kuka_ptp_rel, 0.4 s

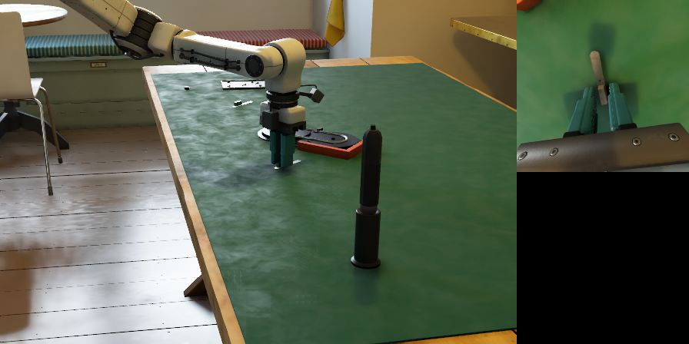R joints -53 57 98 99 124 88 -80, 832 42 18, 0 0 -100, 51 -86 0, 20. Torso joints 437. Base. Camera 463 -1547 578, 18 92 -34, 98 -19 0

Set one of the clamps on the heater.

PTP_REL {A1 -0.03, A2 -0.09, A3 0.10, A4 -0.19, A5 0.09, A6 -0.17, A7 0.12}
GRIP(0.2)
